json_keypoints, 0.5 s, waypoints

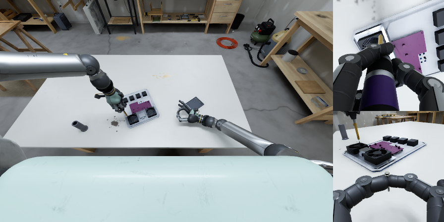R 500 -74 69, 34 94 -3, 94 -34 -1, 0, tips 0 -8 129, 23 81 144, 0 5 131, -23 79 145. L 497 281 161, 7 -4 -100, 100 0 7, 24, tips 0 10 144, 23 -3 147, 0 -31 146, -23 9 140. Base. Head 0 60. Camera 121 0 750, 50 0 -87, 0 -100 0
{"right": {"points": [459.0, -187.0, 73.2, 490.7, -70.9, 69.4, 509.5, -77.8, 69.2], "thumb": [0.0, -8.1, 128.6], "index": [23.0, 81.2, 143.6], "middle": [0.0, 5.0, 130.8], "ring": [-23.0, 78.5, 144.7]}, "left": {"points": [489.1, 285.3, 280.8, 518.9, 280.7, 162.6, 475.0, 280.7, 159.7], "thumb": [0.0, 10.2, 144.3], "index": [23.0, -2.6, 146.9], "middle": [0.0, -31.5, 146.2], "ring": [-23.0, 9.4, 139.9]}, "base": [0.0, 0.0, 0.000], "head": [-0.002, 1.049]}

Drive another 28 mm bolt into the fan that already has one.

{"right": {"points": [459.1, -186.9, 73.2, 490.8, -70.8, 69.3, 509.6, -77.7, 69.2], "thumb": [0.0, -2.7, 124.3], "index": [23.0, 77.8, 145.1], "middle": [0.0, -0.2, 128.4], "ring": [-23.0, 78.8, 144.7]}, "left": {"points": [488.4, 284.7, 265.1, 510.8, 280.1, 146.4, 481.7, 280.0, 144.5], "thumb": [0.0, -8.5, 135.1], "index": [23.0, -1.6, 146.8], "middle": [0.0, -2.3, 137.0], "ring": [-23.0, 11.1, 139.1]}, "base": [0.0, -0.1, 0.000]}
